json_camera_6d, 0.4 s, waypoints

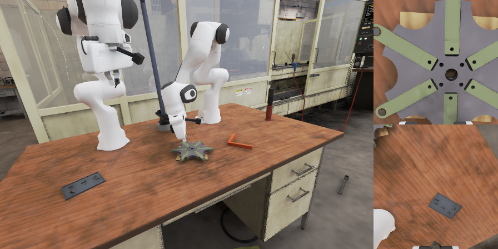R -232 -141 570, 2 92 40, -23 40 -89, 8. L -12 67 926, 28 90 33, -1 34 -94, 30. Camera 473, -6 -93 -35
{"right": {"position": [-0.232, -0.141, 0.570], "rotation": [0.973, 0.074, -0.220, -0.231, 0.395, -0.889], "gripper": 0.008}, "left": {"position": [-0.012, 0.067, 0.926], "rotation": [0.960, -0.258, -0.109, -0.013, 0.345, -0.939], "gripper": 0.030}}

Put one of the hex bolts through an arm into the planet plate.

{"right": {"position": [-0.172, -0.110, 0.639], "rotation": [0.973, -0.075, 0.217, 0.226, 0.463, -0.857], "gripper": 0.000}, "left": {"position": [0.081, 0.041, 0.943], "rotation": [0.951, -0.288, -0.116, -0.006, 0.356, -0.934], "gripper": 0.030}}
